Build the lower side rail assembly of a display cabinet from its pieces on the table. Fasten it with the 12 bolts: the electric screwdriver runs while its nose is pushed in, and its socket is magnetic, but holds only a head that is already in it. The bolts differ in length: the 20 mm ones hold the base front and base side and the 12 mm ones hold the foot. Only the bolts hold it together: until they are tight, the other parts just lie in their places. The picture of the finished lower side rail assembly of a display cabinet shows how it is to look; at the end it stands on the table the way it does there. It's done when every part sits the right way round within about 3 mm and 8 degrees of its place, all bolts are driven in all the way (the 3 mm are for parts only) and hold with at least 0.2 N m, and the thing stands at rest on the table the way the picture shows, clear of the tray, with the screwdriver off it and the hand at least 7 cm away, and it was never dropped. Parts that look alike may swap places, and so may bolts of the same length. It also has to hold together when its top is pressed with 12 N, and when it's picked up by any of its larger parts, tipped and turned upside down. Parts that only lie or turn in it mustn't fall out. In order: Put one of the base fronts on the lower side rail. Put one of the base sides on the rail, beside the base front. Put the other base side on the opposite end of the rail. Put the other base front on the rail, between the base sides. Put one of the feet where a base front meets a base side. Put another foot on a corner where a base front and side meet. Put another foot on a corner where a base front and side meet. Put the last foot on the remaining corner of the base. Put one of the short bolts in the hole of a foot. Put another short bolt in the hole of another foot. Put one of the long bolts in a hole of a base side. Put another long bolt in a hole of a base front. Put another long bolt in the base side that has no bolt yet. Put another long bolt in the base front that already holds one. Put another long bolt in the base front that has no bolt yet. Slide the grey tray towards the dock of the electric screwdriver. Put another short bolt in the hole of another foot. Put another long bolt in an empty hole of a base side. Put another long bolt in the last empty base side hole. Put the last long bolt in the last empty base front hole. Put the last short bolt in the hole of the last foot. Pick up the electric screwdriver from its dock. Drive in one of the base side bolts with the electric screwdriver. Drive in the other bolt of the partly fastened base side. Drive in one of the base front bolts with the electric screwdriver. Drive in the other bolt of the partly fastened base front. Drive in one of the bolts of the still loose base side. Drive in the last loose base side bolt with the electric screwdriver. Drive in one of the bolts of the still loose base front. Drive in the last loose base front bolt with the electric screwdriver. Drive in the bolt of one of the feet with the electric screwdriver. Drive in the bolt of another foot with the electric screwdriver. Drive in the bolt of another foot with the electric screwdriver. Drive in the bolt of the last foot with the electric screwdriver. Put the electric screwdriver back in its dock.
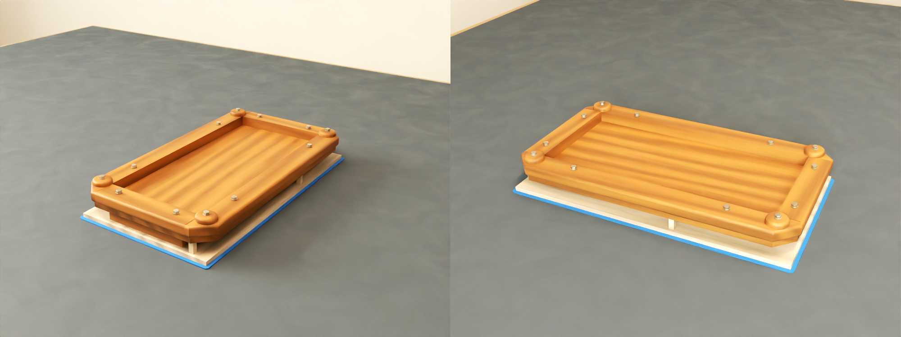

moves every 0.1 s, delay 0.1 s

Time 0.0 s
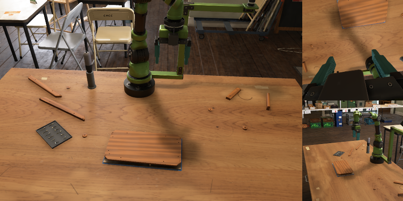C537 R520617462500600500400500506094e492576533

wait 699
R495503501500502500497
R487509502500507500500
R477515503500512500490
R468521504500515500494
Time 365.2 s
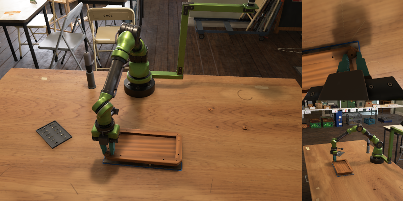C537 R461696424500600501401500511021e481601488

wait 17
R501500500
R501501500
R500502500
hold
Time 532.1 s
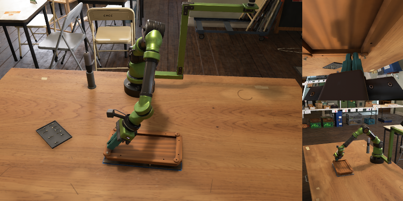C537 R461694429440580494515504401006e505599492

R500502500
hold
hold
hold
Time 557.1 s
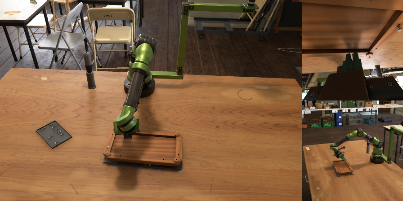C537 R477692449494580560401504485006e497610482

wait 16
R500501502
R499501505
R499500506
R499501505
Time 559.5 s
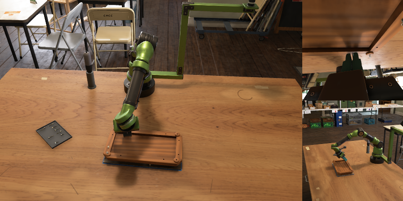C537 R477693452494580560401504485006e498608483

R500502500
hold
R500501500
hold
R500501500
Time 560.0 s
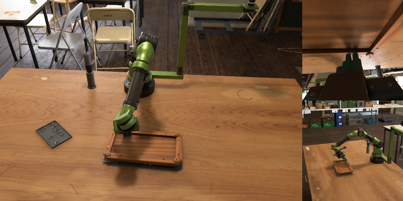C537 R477693452494580560401504485006e498608483

R500502500
hold
R500501500
R500502500
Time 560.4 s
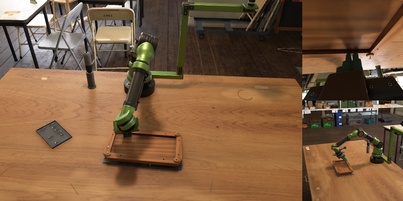C537 R477694452494580560401504485006e498609483

R500503500
R500503500
R500502500
R500501500
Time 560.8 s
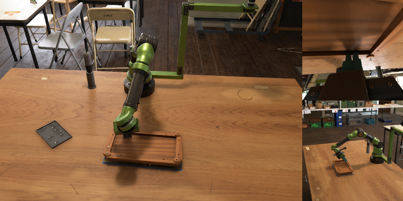C537 R477695452494580560401504485006e498609482

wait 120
R500500500500500500515
R500500500500500500505
hold
hold
R500499500
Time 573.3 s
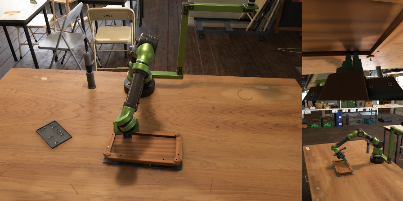C537 R477695452494580560401504485015e498609482

R500491497
R498482495499501500500
R484485498492506500500
R467494504484511500500
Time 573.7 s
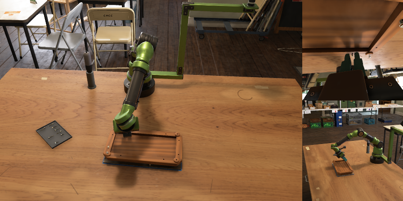C537 R476690451495581558401504486011e496605485

R457501508480513500500
R453505509478514501500
R451506509477515502500
R450505508478516503503
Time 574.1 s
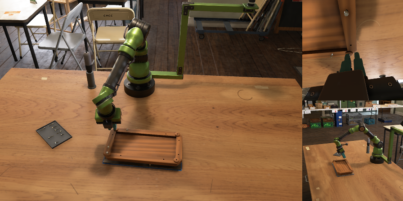C537 R456691454505595530400503506011e486594494

R449504507478515505500
R448503508478515507500
R449503509479515508496
R449502508479514509500e482492516
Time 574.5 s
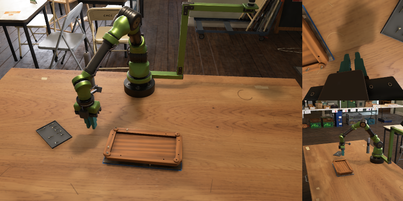C537 R433693457501600495404502530014e477588503

R448502508479514510500
R447502509480515511505
R453501509483513511500
R461501508487511510500
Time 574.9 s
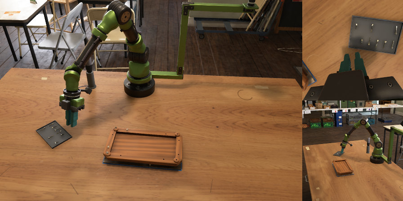C537 R410694460482593467413501550014e466586510

R465501506488510509500
R473500505491507507500
R482499504494505505500e481501518
R487500502496504504500e490502507
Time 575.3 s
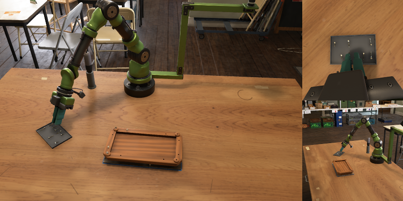C537 R397694463468584457420500560009e456587518

R487500503496504503500
R487500502496504504500
R486499502496504505500
R485498502495504504500
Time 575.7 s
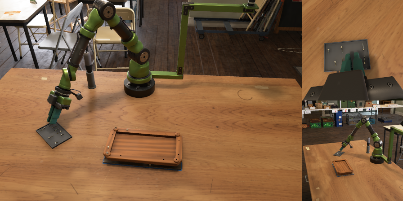C537 R391695464460579454424500565009e455588515

R483501503494504505500
R479505503494505506500
R482508501496504505500
R491509499
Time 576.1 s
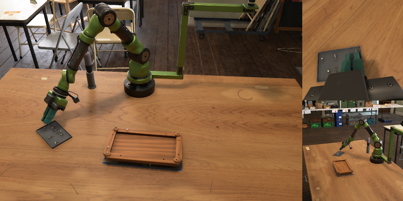C537 R383696465451572450429500570009e455593507

R497508499
R498505499
hold
R500501499
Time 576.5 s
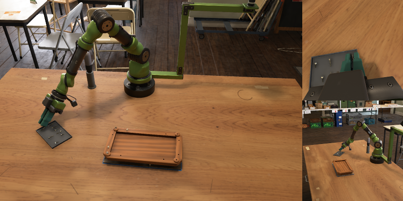C537 R381699465450571450429500571009e454595505

hold
hold
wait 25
R500502500500501500500
R499504499500502500500
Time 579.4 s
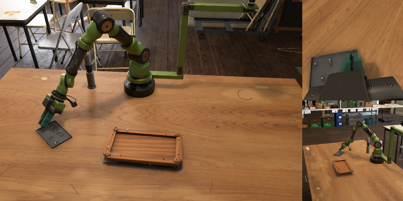C537 R381699464450571450429500571009e453595505

R498505499500502500500
R498505499
R500504499e497502500
hold
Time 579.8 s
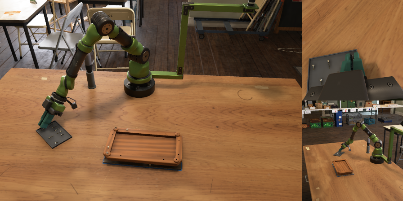C537 R380701464449571451431500572009e453597503

R501501500
R502501498
hold
R501501499
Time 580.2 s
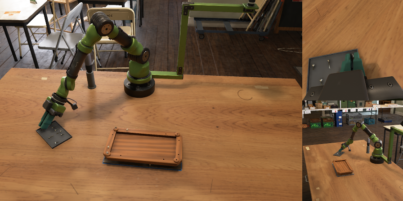C537 R381702463449571451431500572009e453597503

hold
R500502500
R499503500
R499502500
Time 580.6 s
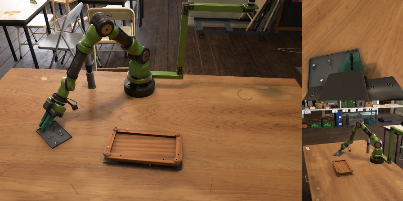C537 R381702463449571451431500572009e453597502

hold
hold
R500500500500500500491
hold
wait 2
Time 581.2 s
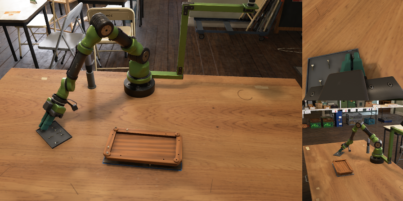C537 R381703463449571451431500572006e453598502

hold
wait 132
R501497500
R502488500500499500500
R508481499502497499500
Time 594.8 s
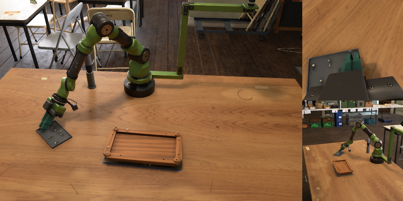C537 R381702463449571451431500572006e453597502

R525482495505491496500
R537486492507486494500
R534491493507487494500e499484532
R527494495505489495500
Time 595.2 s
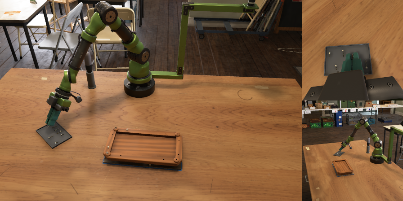C537 R393694461461577450421499561006e456589512

R524494496504490496500
R525495495505490497500e511493504
R533494494507487496500
R543492493509484495500
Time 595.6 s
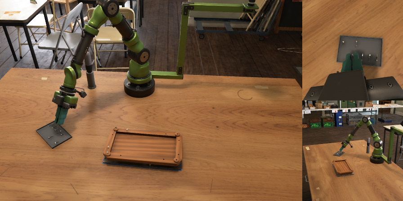C537 R404692459473583451412499548006e457585520

R548492493511482495500
R551492493512480495500
R552493493513479496500
R552494493514479497500
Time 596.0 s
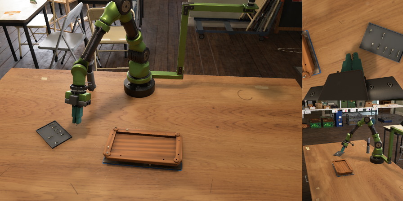C537 R429687456493593463401499516006e473581518

R552494493514479498500
R551495492513479500500
R551496493513479501500
R551496493513479501500
